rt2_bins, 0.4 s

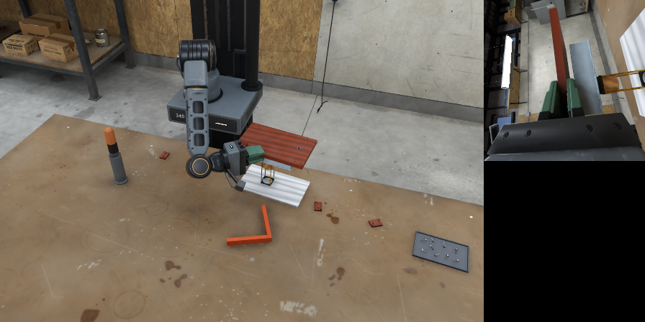R 442 347 176, -62 79 0, 0 0 -100, 12. Base. Camera 1387 611 979, -72 -24 -65, -32 95 0

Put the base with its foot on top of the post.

0 128 128 122 128 128 128 254 128 128 128
